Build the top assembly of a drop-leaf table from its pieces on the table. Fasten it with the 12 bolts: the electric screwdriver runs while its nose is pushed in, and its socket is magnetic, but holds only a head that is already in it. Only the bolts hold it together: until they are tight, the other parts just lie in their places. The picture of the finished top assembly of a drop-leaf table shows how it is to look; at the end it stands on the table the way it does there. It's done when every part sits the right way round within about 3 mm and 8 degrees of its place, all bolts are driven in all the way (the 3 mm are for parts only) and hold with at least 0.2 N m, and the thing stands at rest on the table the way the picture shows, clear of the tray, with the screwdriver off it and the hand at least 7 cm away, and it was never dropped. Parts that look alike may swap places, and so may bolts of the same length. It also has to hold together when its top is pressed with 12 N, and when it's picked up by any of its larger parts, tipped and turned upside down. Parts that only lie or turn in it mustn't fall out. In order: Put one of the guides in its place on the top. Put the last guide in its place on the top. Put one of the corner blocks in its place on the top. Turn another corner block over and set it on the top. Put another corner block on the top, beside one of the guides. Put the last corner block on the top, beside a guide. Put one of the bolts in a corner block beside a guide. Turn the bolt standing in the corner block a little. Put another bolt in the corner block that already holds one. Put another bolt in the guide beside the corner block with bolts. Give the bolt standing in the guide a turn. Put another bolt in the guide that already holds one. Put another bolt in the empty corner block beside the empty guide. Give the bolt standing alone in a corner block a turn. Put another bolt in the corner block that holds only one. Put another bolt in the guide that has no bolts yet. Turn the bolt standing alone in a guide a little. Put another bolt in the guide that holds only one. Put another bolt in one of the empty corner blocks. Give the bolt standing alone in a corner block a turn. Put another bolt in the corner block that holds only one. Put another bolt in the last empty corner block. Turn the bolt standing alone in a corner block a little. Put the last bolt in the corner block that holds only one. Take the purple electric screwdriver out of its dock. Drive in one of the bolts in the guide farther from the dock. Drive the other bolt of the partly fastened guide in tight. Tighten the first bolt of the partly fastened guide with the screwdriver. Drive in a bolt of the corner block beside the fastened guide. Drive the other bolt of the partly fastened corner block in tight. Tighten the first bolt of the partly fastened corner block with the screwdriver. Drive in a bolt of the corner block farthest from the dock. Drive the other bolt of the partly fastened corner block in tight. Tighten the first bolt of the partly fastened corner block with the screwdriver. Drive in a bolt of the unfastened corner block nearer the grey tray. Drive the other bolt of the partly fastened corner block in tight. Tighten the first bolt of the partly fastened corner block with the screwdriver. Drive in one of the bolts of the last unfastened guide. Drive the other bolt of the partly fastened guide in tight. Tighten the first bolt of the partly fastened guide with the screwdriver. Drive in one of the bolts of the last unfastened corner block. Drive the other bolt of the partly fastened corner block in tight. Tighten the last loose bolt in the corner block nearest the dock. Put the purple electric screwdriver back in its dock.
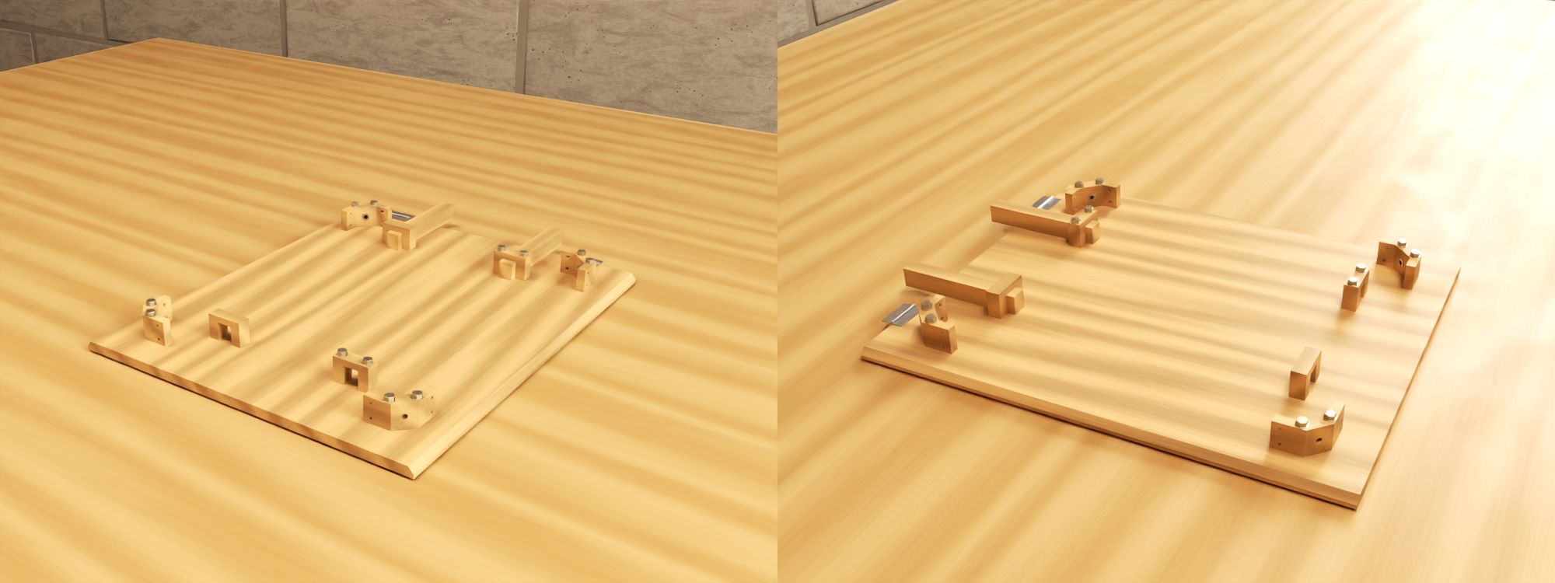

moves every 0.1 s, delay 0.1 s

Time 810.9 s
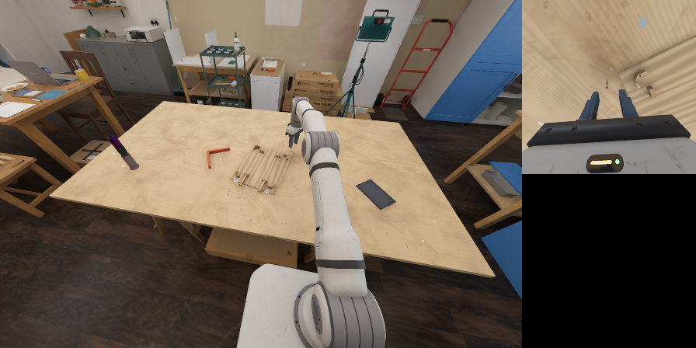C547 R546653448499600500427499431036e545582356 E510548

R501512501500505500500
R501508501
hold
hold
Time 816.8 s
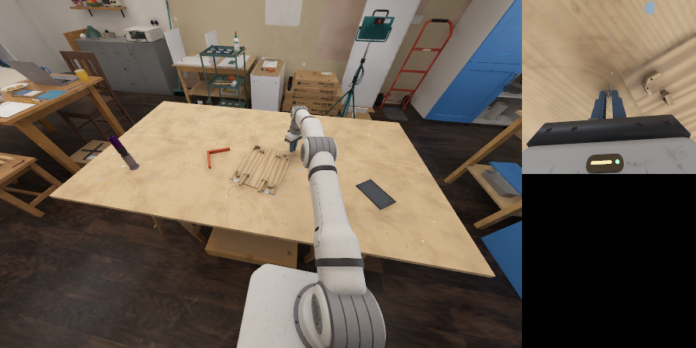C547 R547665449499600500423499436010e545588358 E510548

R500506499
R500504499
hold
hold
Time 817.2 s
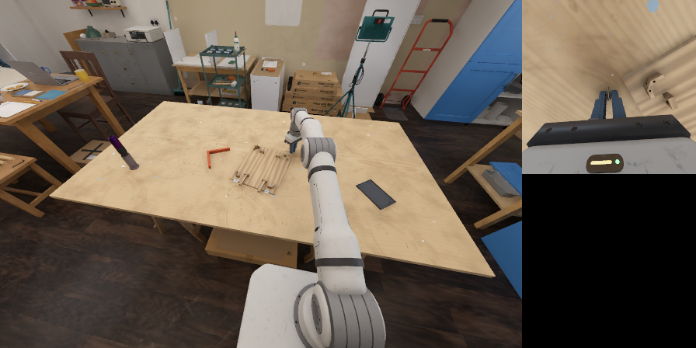C547 R547667449499600500423499436009e545589358 E510548

hold
hold
R500501500500500500497
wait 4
R500501500500500500497
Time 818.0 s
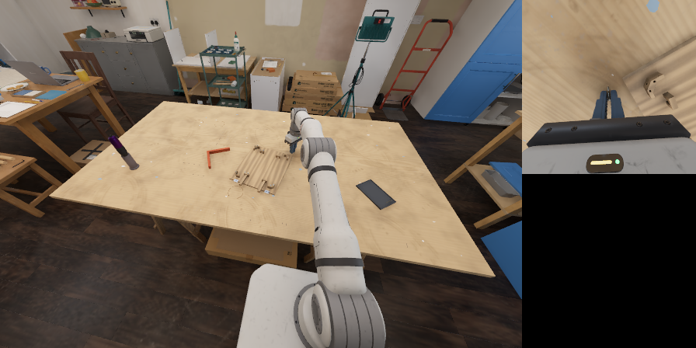C547 R547667449499600500423500436006e545589358 E510548

hold
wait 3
R500497500
R500488500
R504478497500503500500
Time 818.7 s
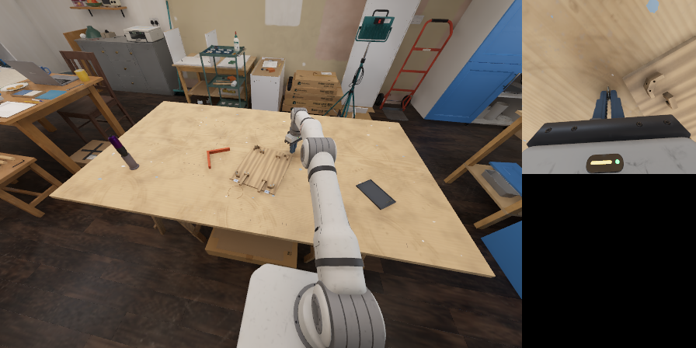C547 R547666449499600500423499436006e545589358 E510548

R514474487500509500500
R527479477500516500500
R537488469500521500500
R542497465500525500500
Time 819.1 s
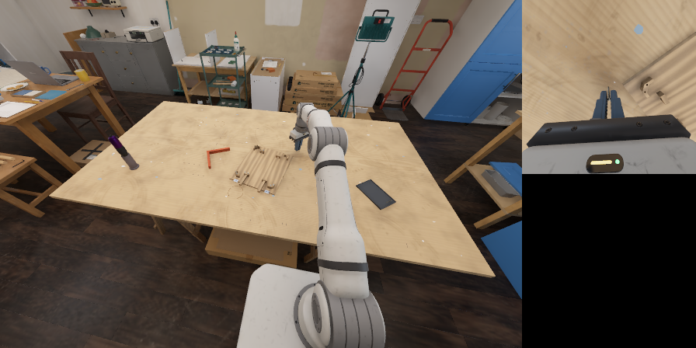C547 R554657443499600501414500449006e548577354 E510548

R544500463500526500500
R545500463500526500500
R545500463500526500500
R544501463500526500500
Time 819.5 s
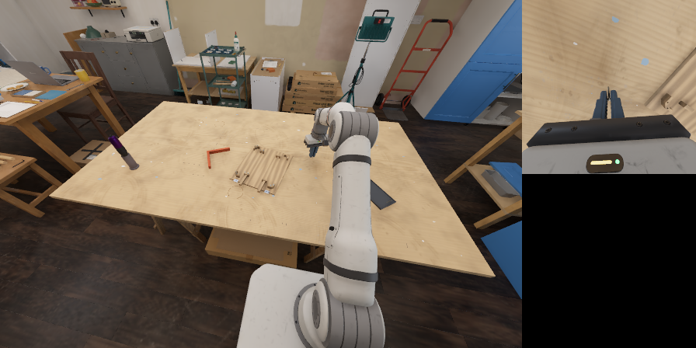C547 R572657428499600501401499483006e557561346 E510548

R543500463499526500500
R543499464499526500500
R544500464499525500500
R544500464500525499500
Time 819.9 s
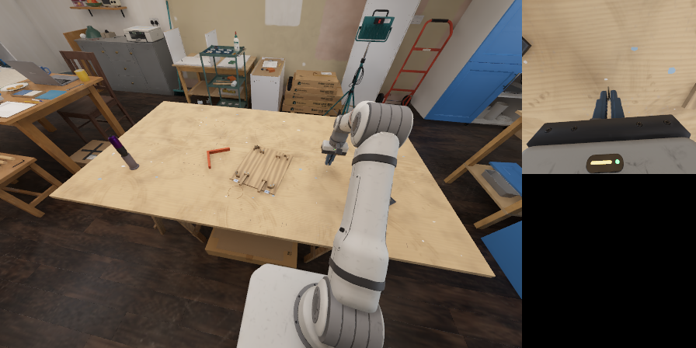C547 R590658413499600501402499520006e566552338 E510548

R544500463500526499500
R544501463500526500500
R544501463500526500500
R544501463499526500500
